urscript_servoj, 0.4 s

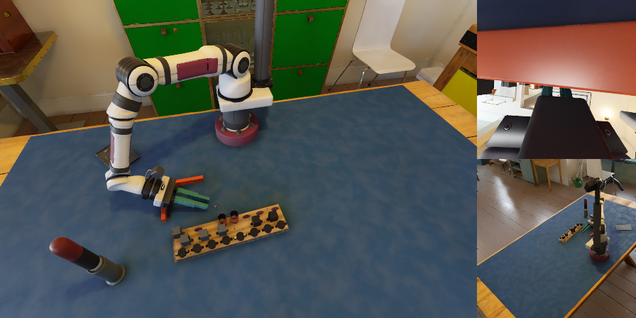R joints 55 70 83 13 101 -11, 312 -155 23, 23 87 -42, -97 26 0, 12. Camera 654 -95 614, -63 9 -77, 18 98 -3
servoj([0.9647, 1.2291, 1.4411, 0.2278, 1.7560, -0.1863])
rq_move(217)

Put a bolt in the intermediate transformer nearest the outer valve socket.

servoj([0.9571, 1.2214, 1.4814, 0.2710, 1.7144, -0.1831])
